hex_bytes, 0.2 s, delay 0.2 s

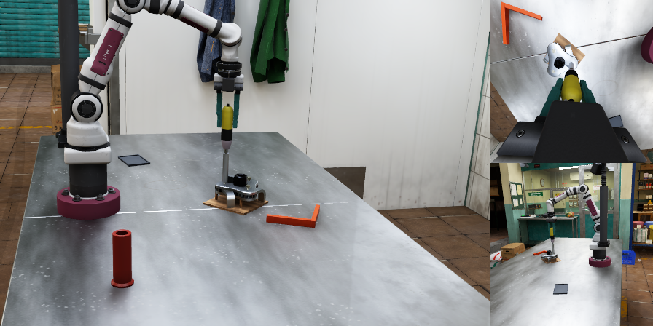R -33 394 1758, 0 100 1, -100 0 1, 33. Camera 1391, 1 28 96, 100 -4 0

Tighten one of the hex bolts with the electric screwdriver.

7F37FD812800800800FFC
